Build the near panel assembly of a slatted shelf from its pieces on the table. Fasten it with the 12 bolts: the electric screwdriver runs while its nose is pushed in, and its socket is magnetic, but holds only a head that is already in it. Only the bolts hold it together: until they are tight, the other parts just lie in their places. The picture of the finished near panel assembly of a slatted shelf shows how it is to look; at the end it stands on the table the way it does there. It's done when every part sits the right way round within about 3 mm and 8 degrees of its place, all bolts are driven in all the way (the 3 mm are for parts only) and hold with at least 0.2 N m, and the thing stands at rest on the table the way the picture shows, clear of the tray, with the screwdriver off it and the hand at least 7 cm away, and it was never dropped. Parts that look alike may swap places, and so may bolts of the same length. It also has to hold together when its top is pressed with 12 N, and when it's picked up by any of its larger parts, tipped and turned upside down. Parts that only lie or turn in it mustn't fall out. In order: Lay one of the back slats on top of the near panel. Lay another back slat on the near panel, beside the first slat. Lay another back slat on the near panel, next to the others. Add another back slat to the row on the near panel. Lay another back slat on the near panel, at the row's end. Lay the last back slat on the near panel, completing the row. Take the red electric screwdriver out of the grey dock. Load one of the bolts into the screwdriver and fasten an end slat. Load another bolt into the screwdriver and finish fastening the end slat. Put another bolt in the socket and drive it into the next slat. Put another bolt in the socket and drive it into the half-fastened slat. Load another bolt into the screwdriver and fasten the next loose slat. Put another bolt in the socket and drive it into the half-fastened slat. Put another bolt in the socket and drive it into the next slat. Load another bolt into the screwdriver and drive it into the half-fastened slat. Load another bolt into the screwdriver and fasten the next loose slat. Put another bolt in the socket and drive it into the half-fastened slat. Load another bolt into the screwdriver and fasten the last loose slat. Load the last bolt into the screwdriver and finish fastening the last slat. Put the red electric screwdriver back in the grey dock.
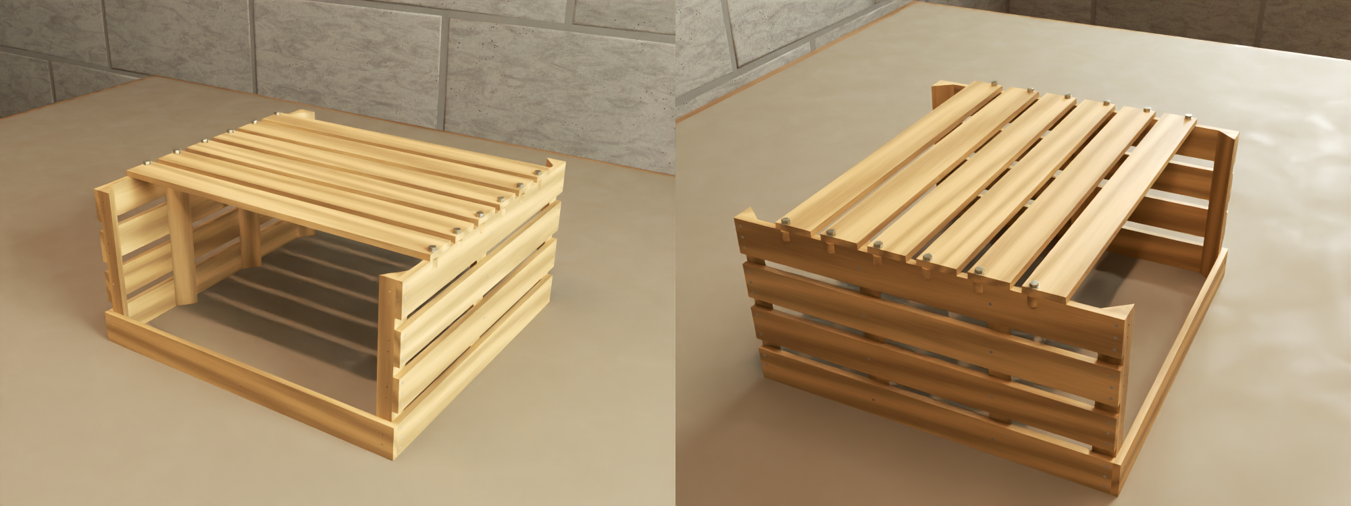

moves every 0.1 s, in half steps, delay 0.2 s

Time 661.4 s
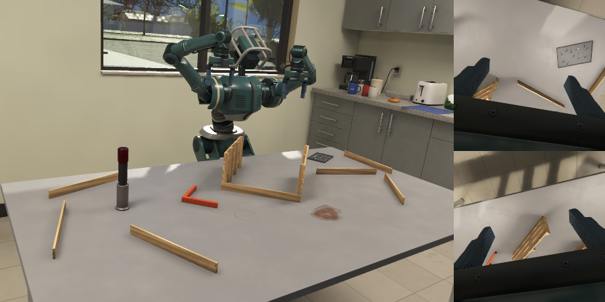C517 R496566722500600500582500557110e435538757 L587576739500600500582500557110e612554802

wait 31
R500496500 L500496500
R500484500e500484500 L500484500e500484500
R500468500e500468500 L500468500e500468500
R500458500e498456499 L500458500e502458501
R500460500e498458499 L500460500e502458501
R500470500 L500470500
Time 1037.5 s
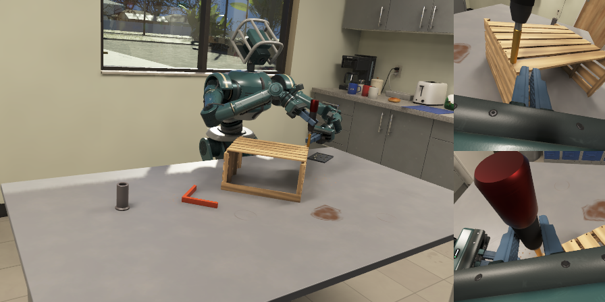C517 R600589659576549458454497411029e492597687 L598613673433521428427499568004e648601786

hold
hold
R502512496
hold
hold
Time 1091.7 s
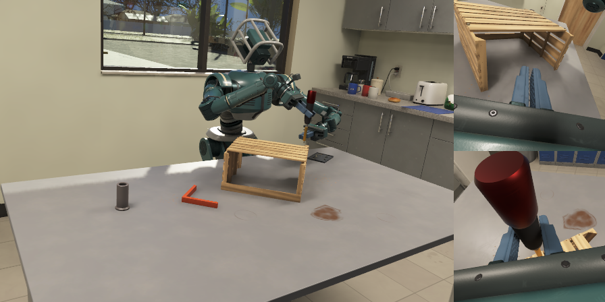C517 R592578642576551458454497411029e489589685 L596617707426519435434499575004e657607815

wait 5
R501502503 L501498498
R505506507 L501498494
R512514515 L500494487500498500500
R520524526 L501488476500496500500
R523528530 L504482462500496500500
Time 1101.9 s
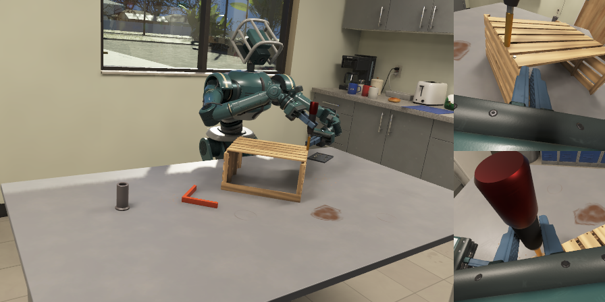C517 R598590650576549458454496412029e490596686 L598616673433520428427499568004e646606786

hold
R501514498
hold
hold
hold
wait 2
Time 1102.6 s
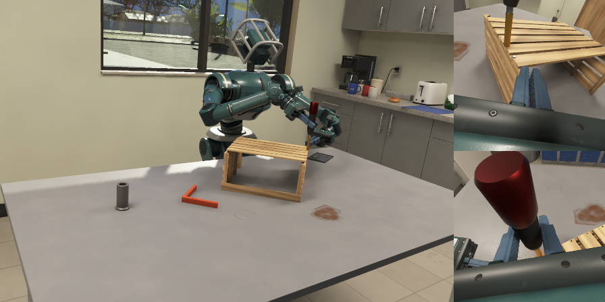C517 R598590650576549458454496411029e490596686 L598616673433520428427499568004e645606786

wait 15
R501512498
R501510498
R501506498
R501504498
R500502500501496503500
R502500501501492503500
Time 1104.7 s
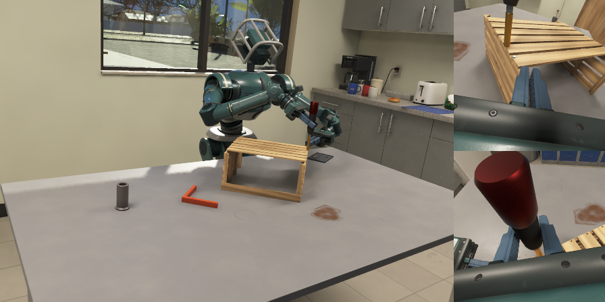C517 R598590650576550458454497412029e490595686 L598616673433520428427499568004e645606786

R500496500502492501500
R500490500502492501500
R499482502
R498474504
R501480503
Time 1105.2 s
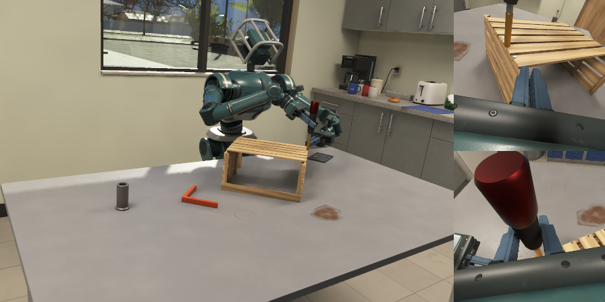C517 R598589650578551464459497409029e491594686 L598616672433520428427499568004e646606786

R503486499
R501490498
hold
hold
hold
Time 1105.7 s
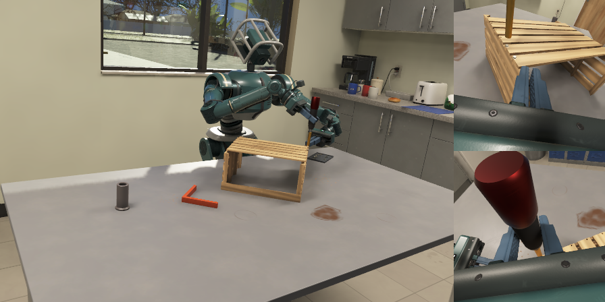C517 R598585650578551464459497409029e491592686 L598616672433520428427499568004e645606786

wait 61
R500496500
R500492500 L501506503
R502484505500498500500 L500498504e508484502
R503472513500496500500 L500488509505504496500
R502460526500494500500 L504478522509512491504
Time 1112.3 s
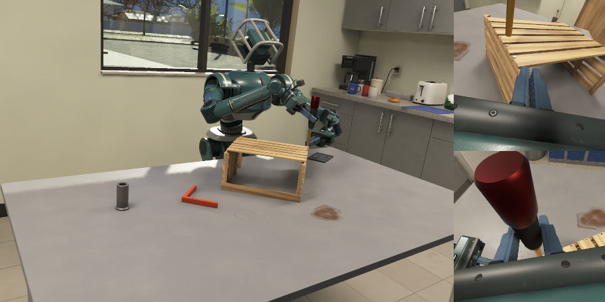C517 R598584650578551464459497409029e492591686 L598616673433520429427499568004e646605786

R501454543498492499500 L510478541514522482500
R502456557501490498500 L517488563520532474500
R502462566501488498500 L523502579523540469500
R502470575500486500500e496484498 L526516590523542464500
R501480581500486500500 L527526592521542463500
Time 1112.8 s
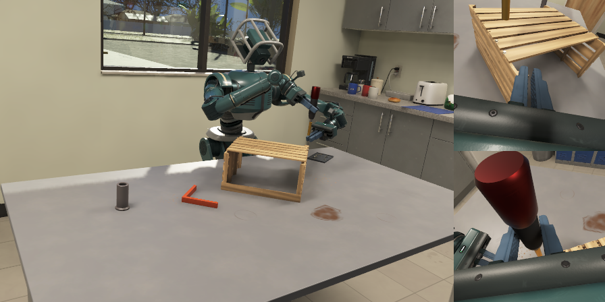C517 R599574661581550469466497406029e493587685 L601612683426539445441500581007e651592788

R500488583501488498500 L531532594517540466500
R502498580501488498500 L535538594513540466500
R503506578500488500500 L535540590510538467500
R503510578500488500500 L532538583507534468500
R505518579503486499500 L528538582506532470500
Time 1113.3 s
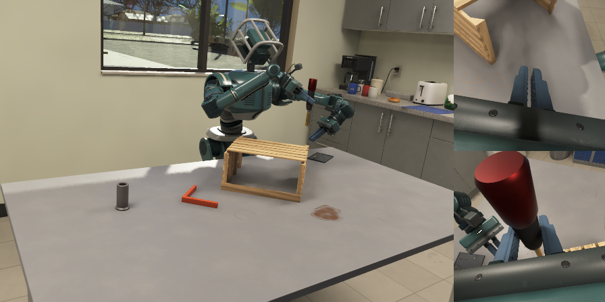C517 R599570682584550479477498403029e493586685 L610620708430569481474500596007e655585794

R505526579503486499500 L532538583505532469500
R502532571500488500500 L535542585501532467500e517484542
R497534559500488500500 L537546586499534466500
R495532540500490500500 L537546586498536465500
R497524523501494498500 L538542584496538464500
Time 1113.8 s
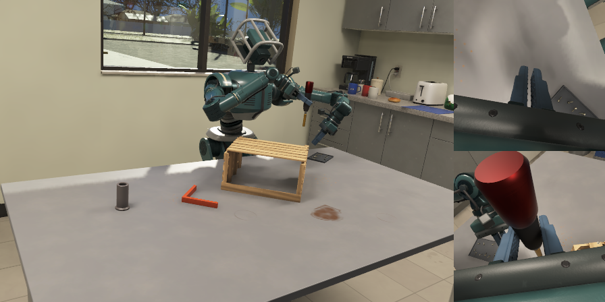C517 R600577702586549489488498401029e494591686 L618630730451587501503501600007e660581804

R501514512 L538540580491540464500
R502506505 L538540580488540462500
R501502503 L533534571487538464500
L528528559487534469500e503494555
L520520540489526477500
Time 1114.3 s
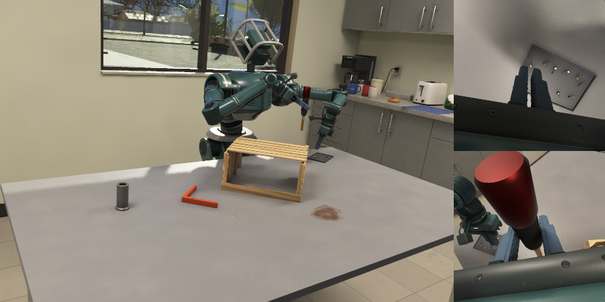C517 R600582707587549493492499400029e493594686 L628641752485599505538501592007e663581821

L511512522493516487500
L506506510498508495500
hold
hold
hold
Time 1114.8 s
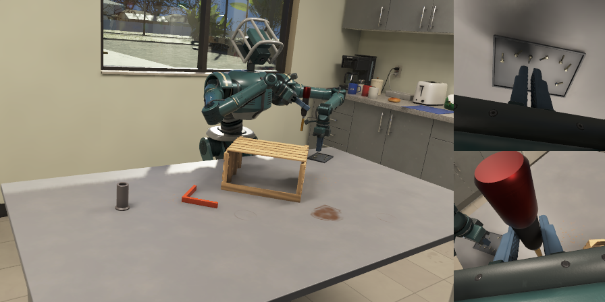C517 R600582707587549493492499400029e493594686 L632645759500600500554500584007e663580827

hold
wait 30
L500504500
L500508500500498500500
L500516500500496500500
L500524500498494499500
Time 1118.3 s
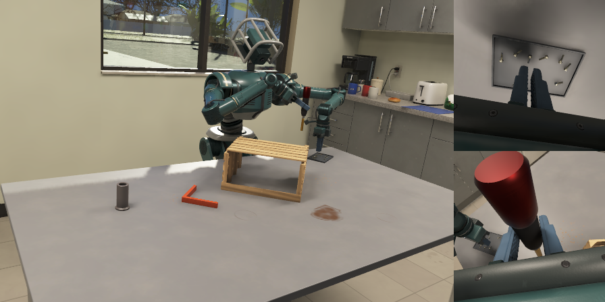C517 R600582707587549493492499400029e493594686 L632646759500600500553500585007e663580827

L497528501
L497526501500498500500
L498520499500498500500
L500514500
L500510500
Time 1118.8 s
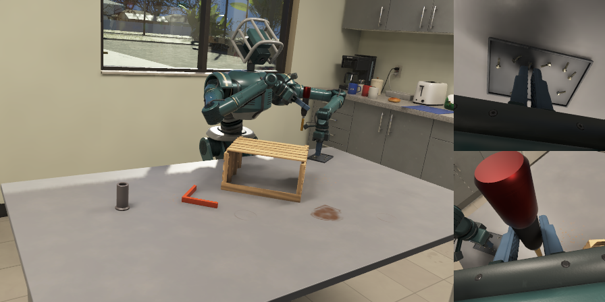C517 R600582707587549493492499400029e493594686 L632652759500600499550500586007e663583826

L501506498
L499504497
L498504499
hold
L500500500
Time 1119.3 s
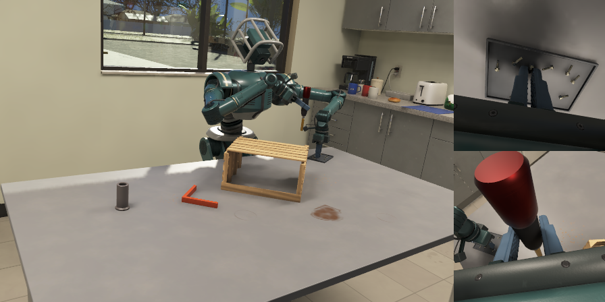C517 R600582707587549493492499400029e493594686 L632654759500600499550500586007e663584826

L500500500500500500493
hold
hold
hold
hold
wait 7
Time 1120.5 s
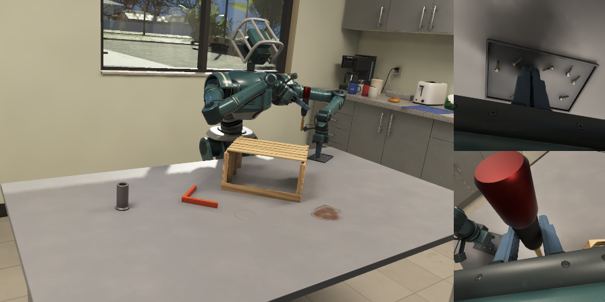C517 R600582707587549493492499400029e493594686 L632654759500600499550500586002e663584826

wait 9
L500498500
L500494500
L499488497503496499500
L501480489504490497500
L504470475505480494500
L506460458509466491500
L502454443508454493500
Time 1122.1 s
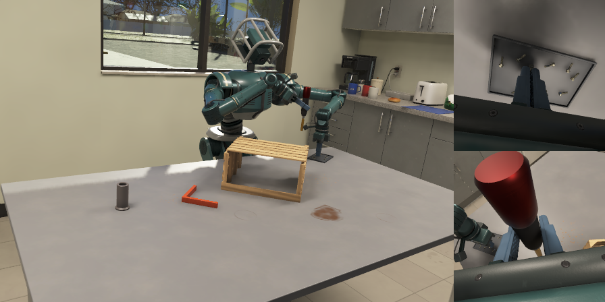C517 R600582707587549492492499400029e493594686 L632650756502600502543497590002e662582822

L500450435504448497500e490476432
L498456434497448505500
L493460434490450515500
L486464435482452522500
L482462435476454530500
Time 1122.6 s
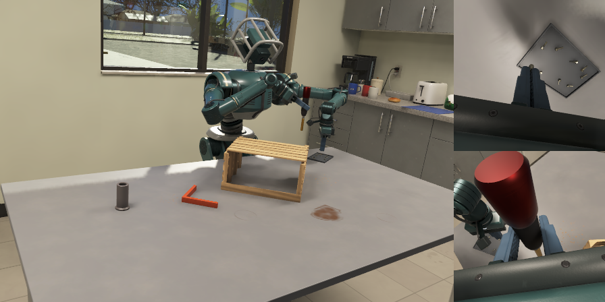C517 R600582707587549493492499400029e493593686 L632638740498600504499496600002e660578807

L480464438472458537500
L478466442468464540500
L474470449467468544500
L470470453466472545500
L465472458466476550500
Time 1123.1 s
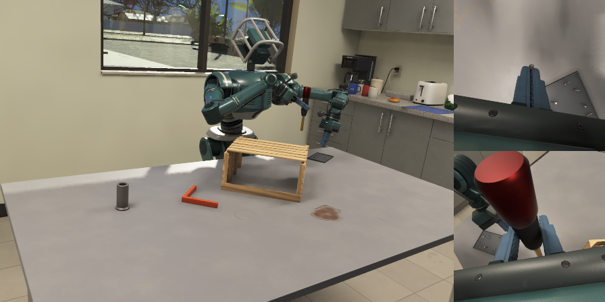C517 R600582707587549493492499400029e493593686 L626629724469591473461513591002e661582811

L459474461466480554500
L454476467466484554500
L449476472468486553500e495546527
L445478476473490553500
L441480479476492551500
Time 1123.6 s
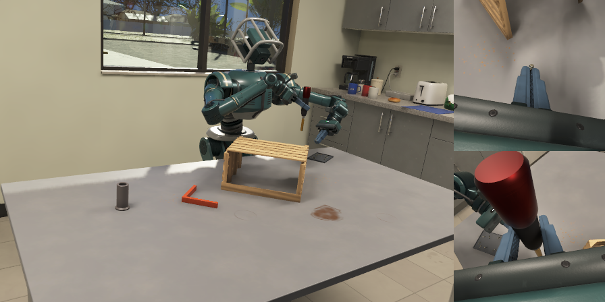C517 R600582707587549493492499400029e493594686 L615622714440555442438514577002e661593819

L438482482483496547500
L438482482487498538500
L449482481492500525500
L462484483495500513500
L477488488
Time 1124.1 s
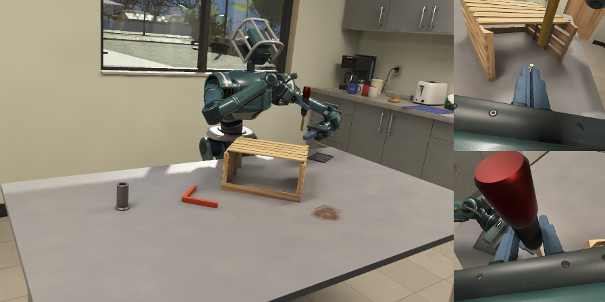C517 R600582707587549492492499400029e493594686 L599617709428520434432500574002e656607818

L489490495
hold
L500496500
hold
hold
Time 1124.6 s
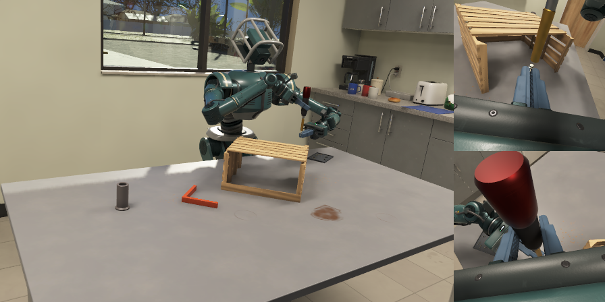C517 R600582707587549493492499400029e493594686 L596615707428518433432499574002e656608815

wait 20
L500496500
L499492502
L499490502
L499492502
L499494502
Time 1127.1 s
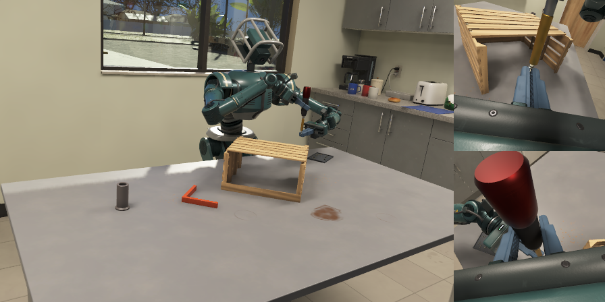C517 R600582707587549493492499400029e493594686 L596613707428518433432499574002e656607815

L499494502
L502496501
L502496501
L504496502
L504496502
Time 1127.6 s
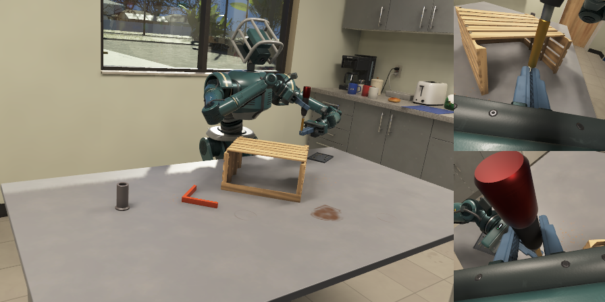C517 R600582707587549493492499400029e493594686 L596613707427518434432499574002e657606816

R498500499499500502500
hold
L501498498
R498502499
hold
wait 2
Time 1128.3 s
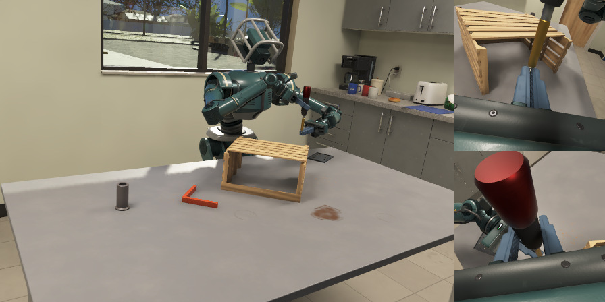C517 R600581707587548493492499400029e493594686 L597612707427518434432499574002e657606815

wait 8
L502498501
hold
L504496502
L502496501
hold
hold
hold
R499500502501494503500 L502496501499506502500
R501500503501488503500 L501496503499512502500
R501500503501482503500 L501498503500518500500
R500500504499476502500 L500498500500524500500
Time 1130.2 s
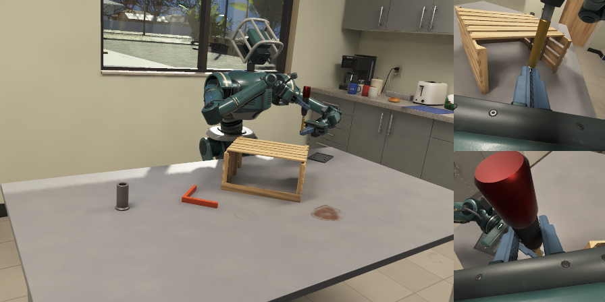C517 R600581707588548495495499400029e492594686 L597612707425518436435499576002e656607814

R499500506499470502500 L500500500500530500500
R499500506499466502500 L499500502500534500500
R499500506502466501500 L499498502500534500500
R497500505502466501500 L499498502500534500500
R497500505500464500500 L500500500499534502500
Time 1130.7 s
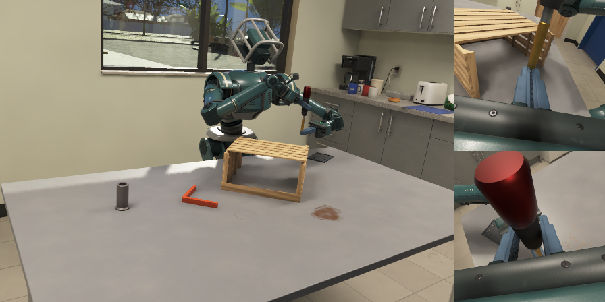C517 R600582708585549517521498402029e492595686 L597612707412519457456499590001e653608804

R497500505500466500500 L499500497499534502500
R497498505500468500500 L498500499500532500500
R497496505500472500500 L500498500500528500500
R498496504500480500500 L500498500500520500500
R497498501501488498500 L500500500500512500500
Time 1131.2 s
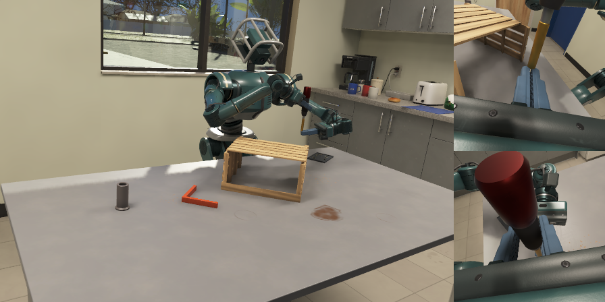C517 R600582709577549540547498412029e495597687 L597612707403518484483499599001e648607791

R500498500501498498500 L500500500500502500500
R503498499502508501500 L500500500500492500500
R503498499500518500500 L499498502500482500500
R503498499500524500500 L499500502500474500500e526506549
R502500496500530500500 L497500501500470500500
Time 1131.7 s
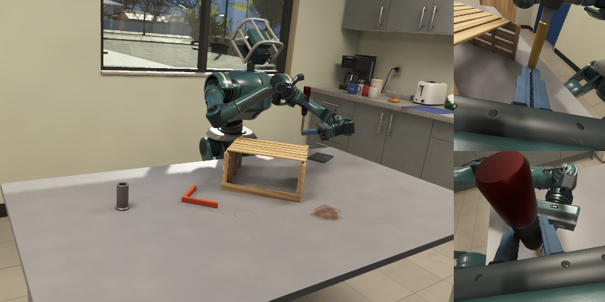C517 R600582709574549545552499415029e496597687 L597612707402518490489499599001e647606789

R503500495500534500500 L500500500500466500500
R501498494500534500500 L500498500500466500500
R501498494500534500500 L500496500500466500500
R501498494498534499500 L500498500500466500500
R500498496498534499500 L500498500500466500500
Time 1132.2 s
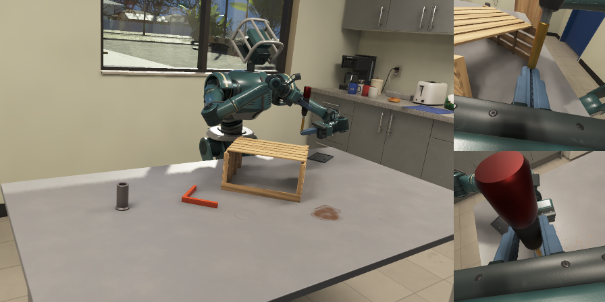C517 R600581708584550522526499403029e491594686 L597612707410519461461499592001e654608804

R500500496500532500500 L502498501499470502500
R500500496501528498500 L502500501499474502500
R500502496500520500500 L503500499500480500500
R499500497500512500500 L500498500500488500500
R498500499500506500500 L500498500500494500500
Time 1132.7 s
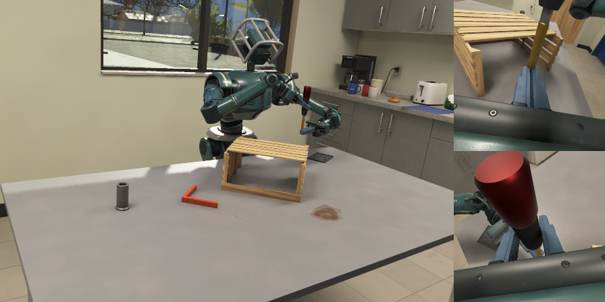C517 R600581707587549498498499400029e492592686 L597612708424518438437499577002e656606815

hold
hold
hold
L500498500499500502500
hold
hold
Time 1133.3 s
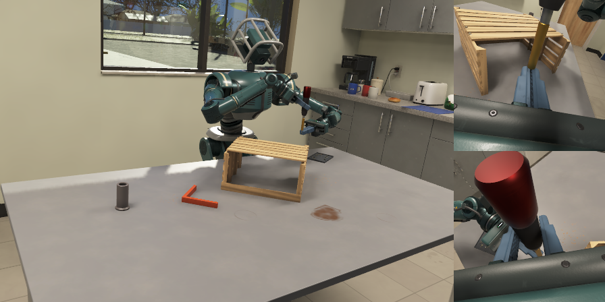C517 R600581707587549494494499400029e492592686 L597612707426518435434499575001e657606815

L500498500500500500515
L500500500500500500506
L502500501
hold
hold
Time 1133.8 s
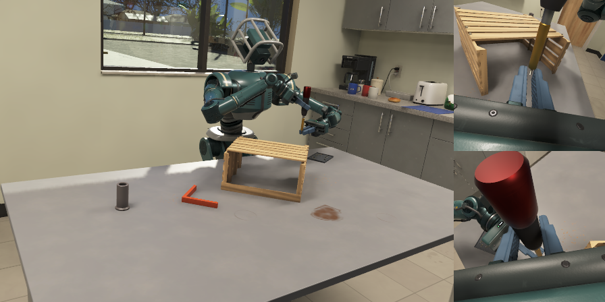C517 R600582707587549494494499400029e492592686 L597612707426518435434499575006e657606815

L500500500
hold
L500502500
L500506500
L500512500
L500518500
L500518500
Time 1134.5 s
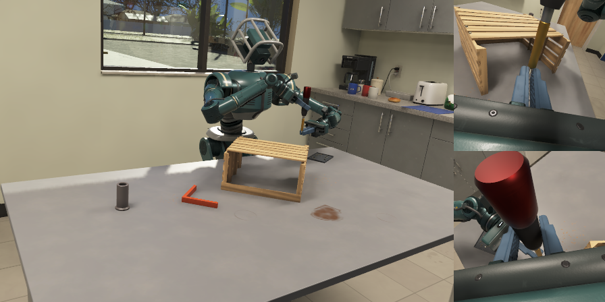C517 R600582707587549494494499400029e492592686 L597613707426518435434499575004e656607816

L501516498
L500510500
hold
L502500501
hold
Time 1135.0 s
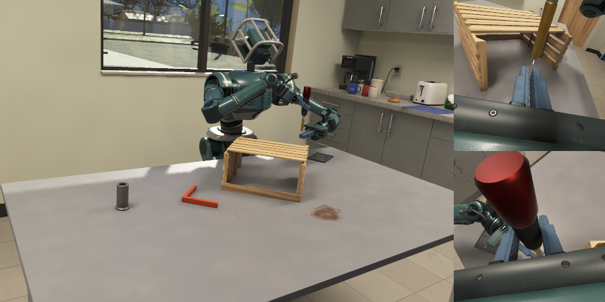C517 R600582707587549494494499400029e492592686 L597616707426518435434499575004e656609816

hold
hold
hold
hold
hold
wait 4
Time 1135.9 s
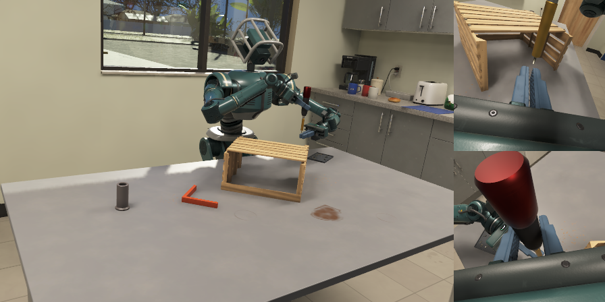C517 R600582707587549494494499400029e492592686 L597616707426518435434499575004e656609816

hold
hold
hold
hold
hold
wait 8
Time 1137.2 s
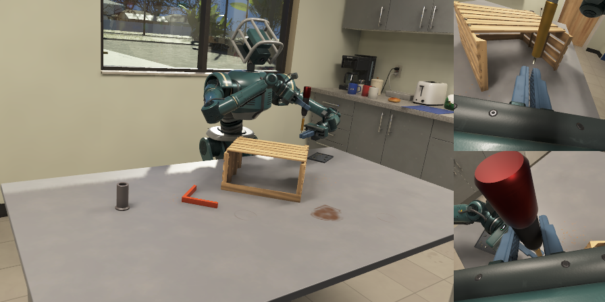C517 R600582707587549494494499400029e492592686 L597616707426518435434499575004e656609816

hold
hold
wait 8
R500496500
R496490498
R489482495500496500500
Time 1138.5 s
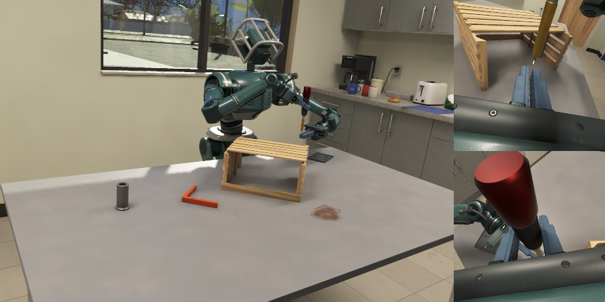C517 R600582707587549494494499400029e492592686 L597616707426518435434499575004e656609816

R478472486500492500500
R464462477498488499500
R449460472498484499500
R437462466500482500500
R431470460500484500500
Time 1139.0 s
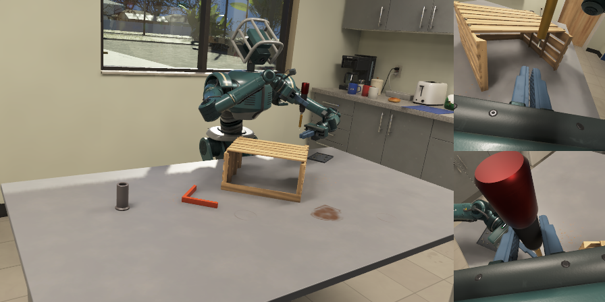C517 R594575703587549500501498400029e485589685 L597616707426518435434499575004e656609816

R429476459501484498500
R425482457500484500500
R424484455500482500500
R421490453500482500500
R416498453500482500500
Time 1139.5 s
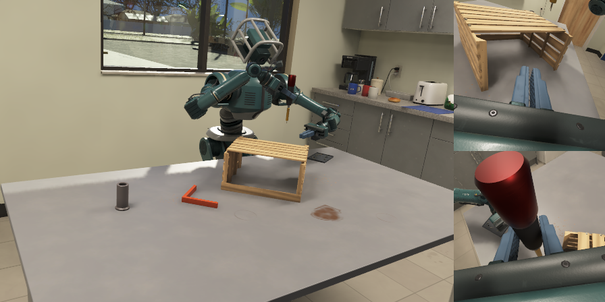C517 R575568692586549513516498401029e469589688 L597616707426518435434499575004e656609816

R412502453500484500500
R410504452502484501500
R415508455502482501500
R424514459500482500500
R429520459499484502500
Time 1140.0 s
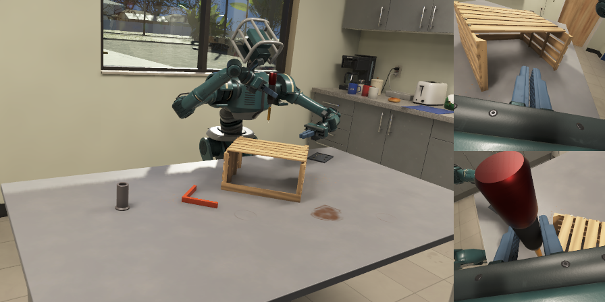C517 R552568679583548527532499405029e457591693 L597616707426518435434499575004e656609816

R427522458501484503500
R427528458502482501500
R431536458500482500500
R447536468500484500500
R464528482501488503500
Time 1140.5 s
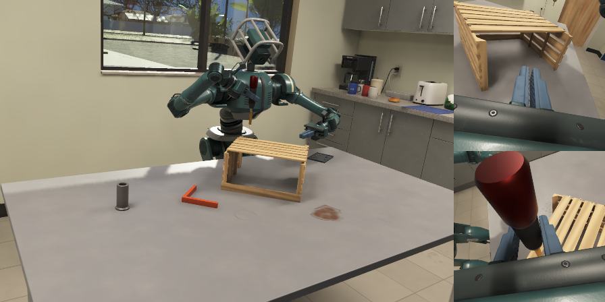C517 R533573668578548540546498411029e453591695 L597616707426518435434499575004e656609816

R481518493501492503500
R494510499
hold
hold
hold
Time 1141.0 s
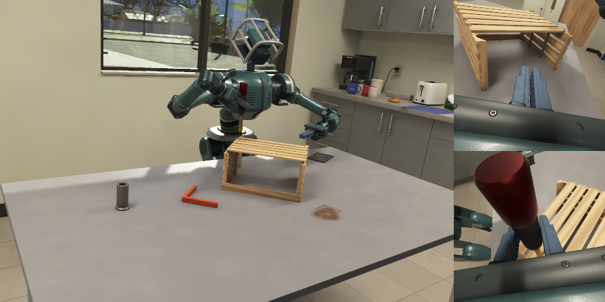C517 R526579664575548546553499415029e454592695 L597616707426518435433499575004e656609816

hold
hold
hold
hold
hold
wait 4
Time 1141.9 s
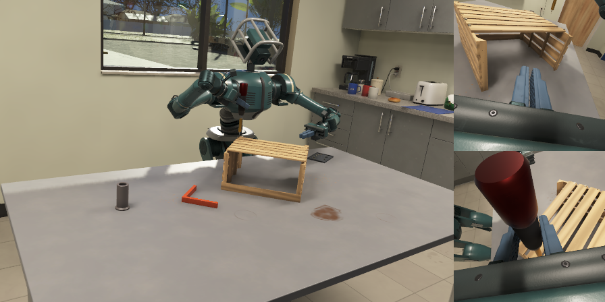C517 R526579664575548546553499415029e454592695 L597616707426518435434499575004e656609816

hold
R497502505 L496498498
R495508513 L491498495501500498500
R494516526 L480494487502502496500
R492524534 L469488477502504496500
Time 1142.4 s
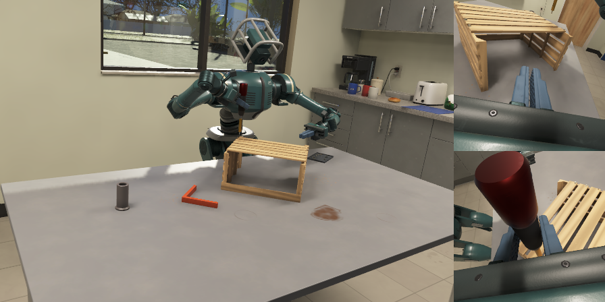C517 R526580666575548546553499415029e452592696 L596616707426518435433499575004e656608815

R492526534 L457484465505506496500
R494522526 L449480458505506494500e494468432
R495514515e479494514 L443476453505506494500
R496508507 L440472451505506494500
R499506502 L436472449505506494500
